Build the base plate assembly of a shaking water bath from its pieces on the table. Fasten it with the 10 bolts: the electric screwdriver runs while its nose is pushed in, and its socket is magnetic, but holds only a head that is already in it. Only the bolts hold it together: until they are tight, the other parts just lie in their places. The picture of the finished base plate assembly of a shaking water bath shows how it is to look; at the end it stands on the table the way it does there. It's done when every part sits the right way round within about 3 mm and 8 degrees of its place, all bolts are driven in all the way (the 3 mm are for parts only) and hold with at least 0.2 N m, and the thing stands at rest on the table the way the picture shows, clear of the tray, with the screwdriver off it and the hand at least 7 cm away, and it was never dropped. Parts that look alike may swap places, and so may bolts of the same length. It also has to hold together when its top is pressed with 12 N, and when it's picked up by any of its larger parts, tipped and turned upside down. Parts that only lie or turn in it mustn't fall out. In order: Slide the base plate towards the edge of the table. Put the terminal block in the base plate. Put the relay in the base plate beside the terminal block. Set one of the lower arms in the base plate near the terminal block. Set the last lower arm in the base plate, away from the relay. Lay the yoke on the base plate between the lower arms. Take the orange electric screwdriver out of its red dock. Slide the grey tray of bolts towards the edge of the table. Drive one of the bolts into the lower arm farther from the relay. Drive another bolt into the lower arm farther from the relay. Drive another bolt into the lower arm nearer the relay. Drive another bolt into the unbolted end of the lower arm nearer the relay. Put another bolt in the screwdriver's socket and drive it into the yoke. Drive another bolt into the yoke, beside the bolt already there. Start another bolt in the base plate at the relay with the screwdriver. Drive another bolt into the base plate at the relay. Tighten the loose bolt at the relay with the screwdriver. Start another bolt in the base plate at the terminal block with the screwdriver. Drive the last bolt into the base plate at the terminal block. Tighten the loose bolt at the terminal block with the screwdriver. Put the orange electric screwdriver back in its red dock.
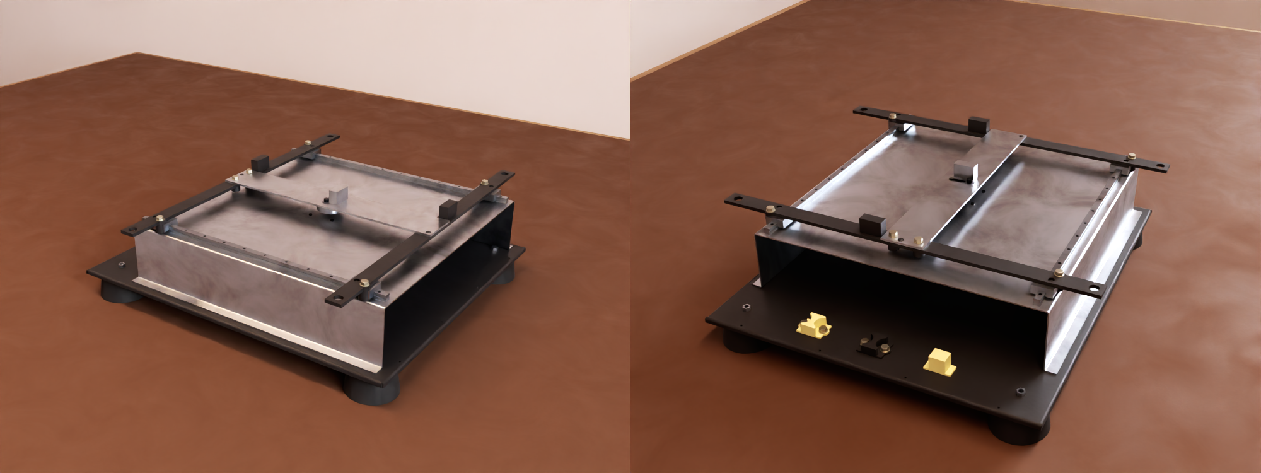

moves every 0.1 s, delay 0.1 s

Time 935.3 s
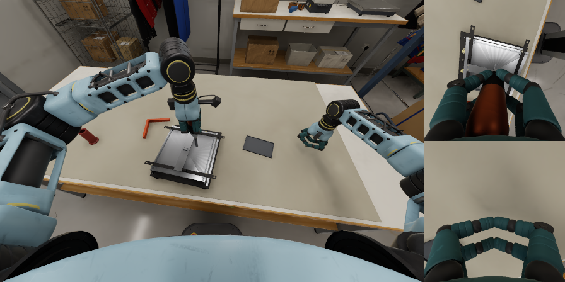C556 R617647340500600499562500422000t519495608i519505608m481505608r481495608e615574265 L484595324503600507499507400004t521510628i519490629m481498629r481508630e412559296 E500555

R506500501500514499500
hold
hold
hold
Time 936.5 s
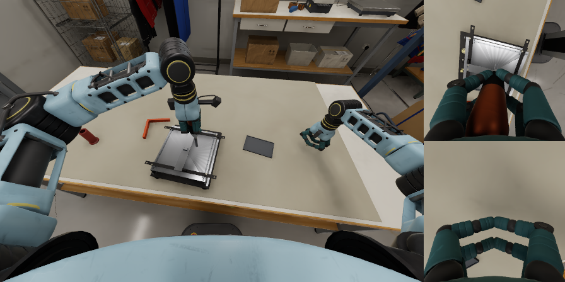C556 R618647341500600499552499415000t519495608i519505608m481505608r481495608e614575266 L484595324503600507499507400004t521510628i519490629m481498629r481508630e411559297 E500555

B506546501
B507555501
B508560501
B509562500
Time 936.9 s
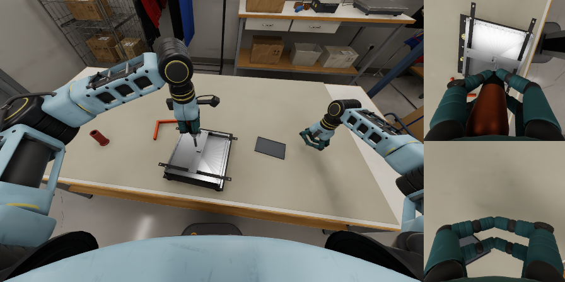C556 R618647341501600499552499415000t519495608i519505608m481505608r481495608e611575267 L484595325504600507499507400004t521510628i519490629m481498629r481508630e408559297 E500555

B509561500
B508556500
B506547501
B505536501
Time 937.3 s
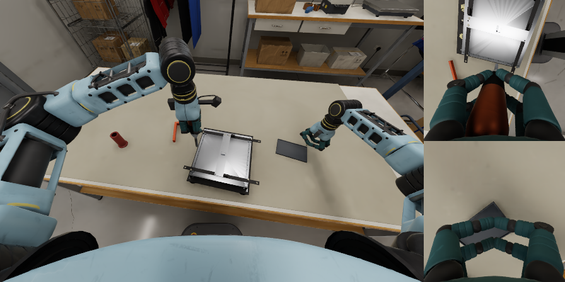C556 R619647341500600499552499415000t519495608i519505608m481505608r481495608e615575266 L485595324504600507499507400004t521510628i519490629m481498629r481508630e413559296 E500555

B503523501
B502510500
hold
hold
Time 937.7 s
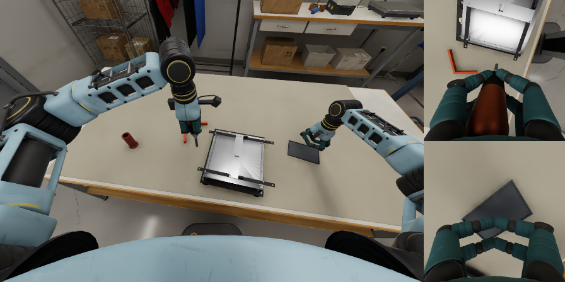C556 R620647341501600499552499415000t519495608i519505608m481505608r481495608e617575266 L485595324504600507499507400004t521510628i519490629m481498629r481508630e414559296 E500555

hold
hold
hold
hold
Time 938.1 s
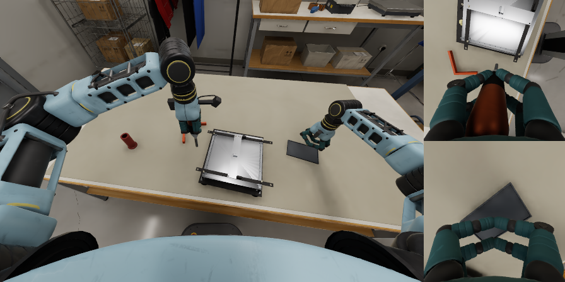C556 R619647341500600499552499415000t519495608i519505608m481505608r481495608e614575266 L484595324503600507499507400004t521510628i519490629m481498629r481508630e412559297 E500555

hold
hold
R499499499
hold
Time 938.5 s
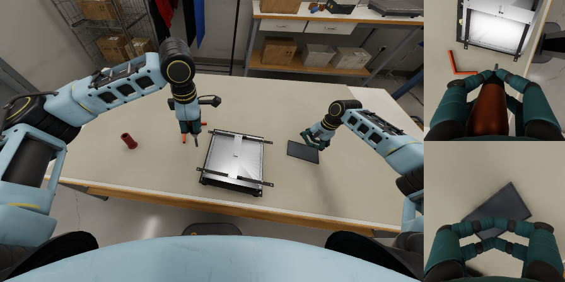C556 R619647341500600499552499415000t519495608i519505608m481505608r481495608e615575266 L484595324503600507499507400004t521510628i519490629m481498629r481508630e412559297 E500555

hold
hold
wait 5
R500501499
R500505499
